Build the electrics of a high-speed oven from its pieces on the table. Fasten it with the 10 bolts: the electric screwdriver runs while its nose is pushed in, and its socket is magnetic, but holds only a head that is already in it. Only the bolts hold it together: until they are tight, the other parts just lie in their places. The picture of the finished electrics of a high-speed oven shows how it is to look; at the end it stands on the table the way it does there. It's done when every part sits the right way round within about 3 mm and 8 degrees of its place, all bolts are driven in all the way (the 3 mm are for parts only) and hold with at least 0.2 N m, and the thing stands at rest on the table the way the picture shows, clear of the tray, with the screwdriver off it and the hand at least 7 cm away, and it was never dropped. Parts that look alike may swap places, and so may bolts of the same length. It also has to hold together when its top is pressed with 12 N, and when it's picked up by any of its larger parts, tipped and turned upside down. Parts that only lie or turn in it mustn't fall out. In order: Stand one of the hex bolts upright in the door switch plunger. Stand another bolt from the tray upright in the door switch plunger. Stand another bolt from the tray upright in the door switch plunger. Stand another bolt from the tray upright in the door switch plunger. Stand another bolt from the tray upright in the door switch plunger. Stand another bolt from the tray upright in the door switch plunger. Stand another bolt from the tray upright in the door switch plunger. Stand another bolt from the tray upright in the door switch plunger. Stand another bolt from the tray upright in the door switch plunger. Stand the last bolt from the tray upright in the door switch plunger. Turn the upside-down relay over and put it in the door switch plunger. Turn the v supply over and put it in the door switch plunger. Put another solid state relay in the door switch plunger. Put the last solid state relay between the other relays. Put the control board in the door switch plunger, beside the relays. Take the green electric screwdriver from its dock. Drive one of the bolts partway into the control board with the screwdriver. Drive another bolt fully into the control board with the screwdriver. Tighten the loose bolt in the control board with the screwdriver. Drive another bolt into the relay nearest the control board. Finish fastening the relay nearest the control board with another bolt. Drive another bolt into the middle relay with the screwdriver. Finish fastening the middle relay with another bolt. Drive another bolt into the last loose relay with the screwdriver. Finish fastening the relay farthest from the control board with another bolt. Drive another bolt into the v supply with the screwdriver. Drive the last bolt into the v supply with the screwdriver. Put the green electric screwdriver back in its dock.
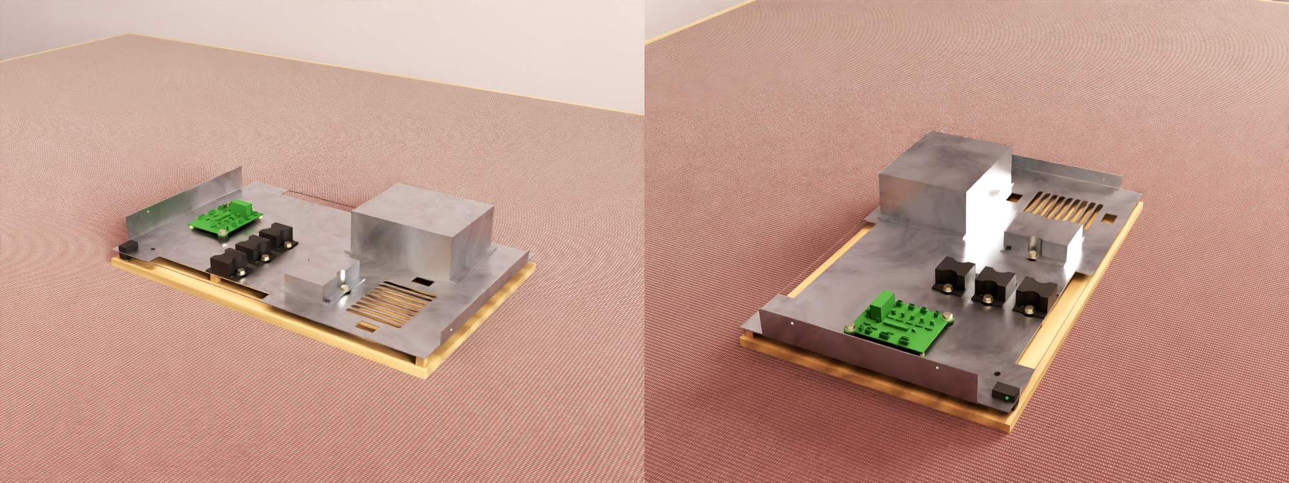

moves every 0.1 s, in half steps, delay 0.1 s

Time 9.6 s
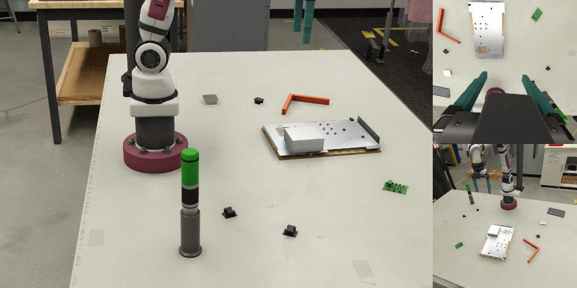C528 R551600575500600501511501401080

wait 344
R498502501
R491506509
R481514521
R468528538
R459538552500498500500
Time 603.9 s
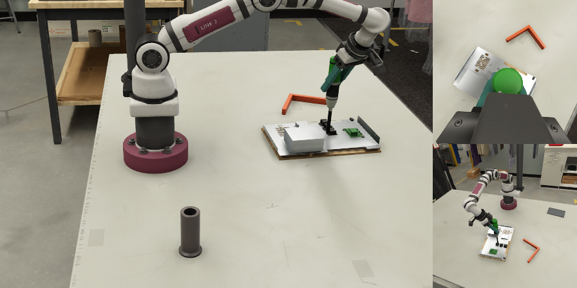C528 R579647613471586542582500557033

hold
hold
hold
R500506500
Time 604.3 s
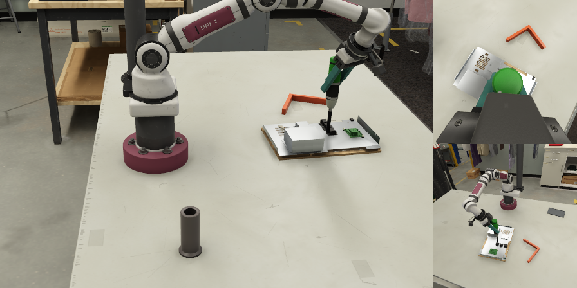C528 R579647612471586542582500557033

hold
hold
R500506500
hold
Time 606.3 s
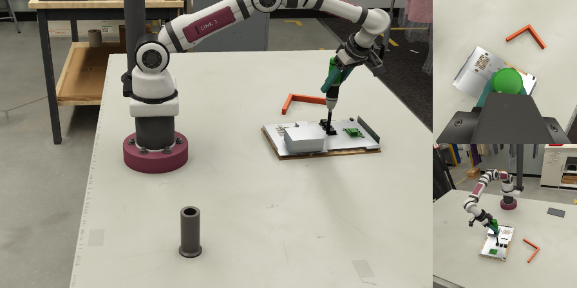C528 R579648612471586542582500557033

hold
R500506500
hold
hold
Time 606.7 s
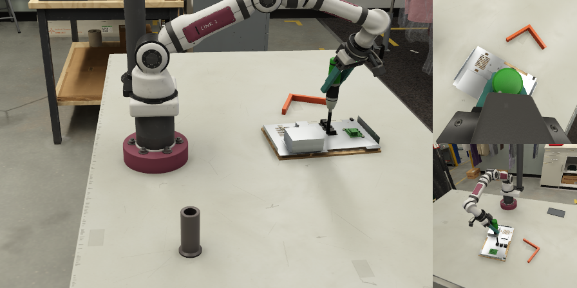C528 R579648613471586542582500557033

hold
hold
hold
hold
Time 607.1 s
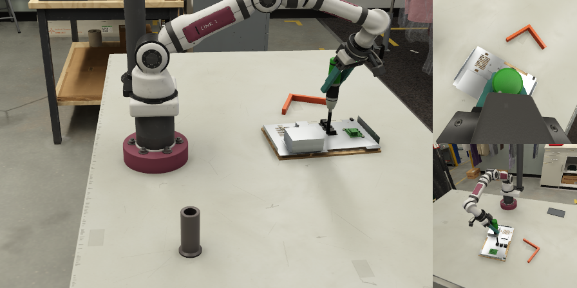C528 R579648613471586542582500557033

hold
hold
hold
hold
hold
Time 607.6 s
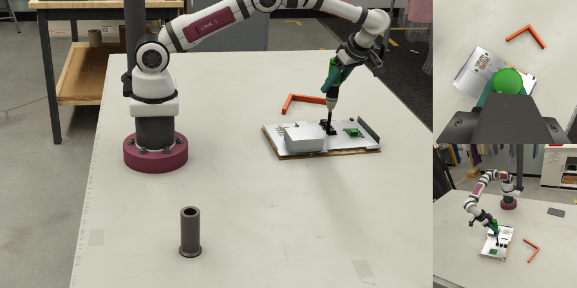C528 R579648613471586542582500557033

hold
hold
hold
hold
hold
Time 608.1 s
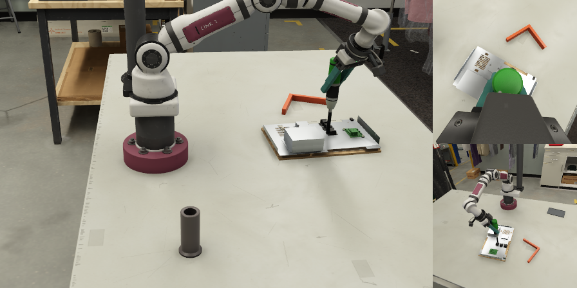C528 R579648613471586542582500557033

hold
hold
hold
hold
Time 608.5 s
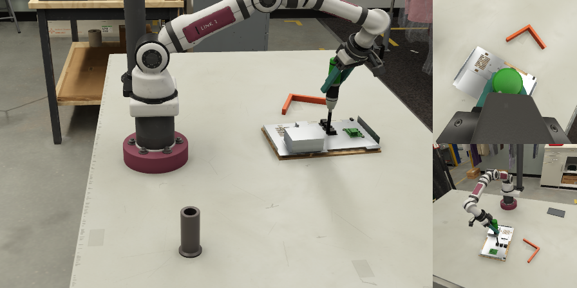C528 R579648613471586542582500557033

hold
hold
hold
hold
